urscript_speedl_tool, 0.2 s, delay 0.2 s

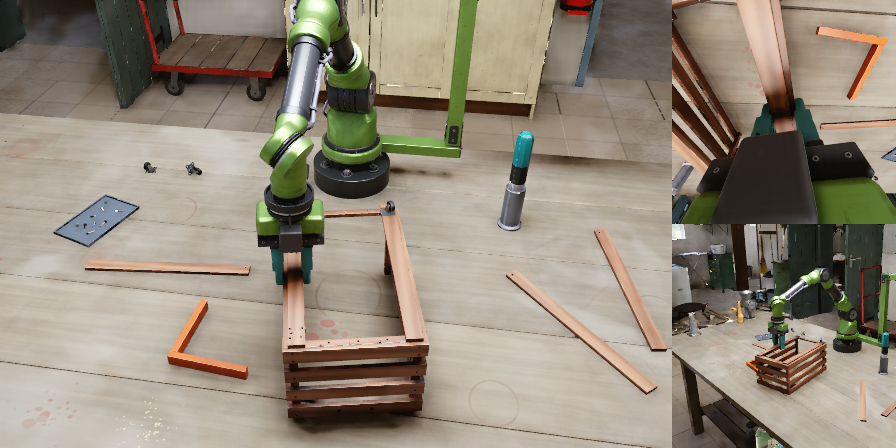R -72 661 738, -1 100 0, -100 -1 -7, 31. Camera 805, -1 61 79, 100 1 0

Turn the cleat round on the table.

speedl(in_tool([0.038, -0.001, 0.000, -0.03, 0.00, -0.41]), a=5)
rq_move(255)
